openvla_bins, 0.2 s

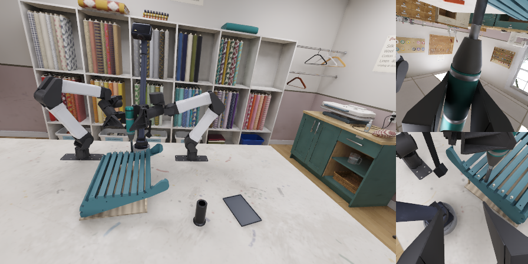R -387 -42 961, 62 78 -10, -41 20 -89, 62. L -325 -17 840, -64 33 -70, 77 30 -56, 37. Camera 556, 11 -92 -37

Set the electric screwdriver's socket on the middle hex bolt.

128 128 128 128 128 128 211 128 128 128 128 128 128 93
